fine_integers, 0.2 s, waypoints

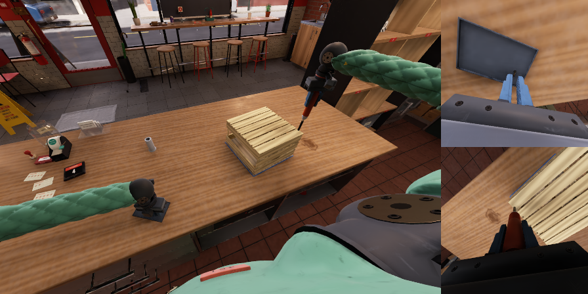R 608 -683 1115, -1 1 -100, 34 94 0, 30. L 498 133 792, 0 0 -100, -43 -90 0, 11. Base. Head -21 46. Camera 135 -33 1521, 64 -25 -72, -36 -93 0
60778,-68337,111452,-5449,-30850,-58,3040,49837,13300,79213,-30617,6958,56,1069,0,0,0,-3705,8017

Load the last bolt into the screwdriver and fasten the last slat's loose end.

60776,-68346,111411,-5444,-30825,-84,2143,49856,13306,79214,-30618,6958,54,1069,-3,1,-5,-3701,8018
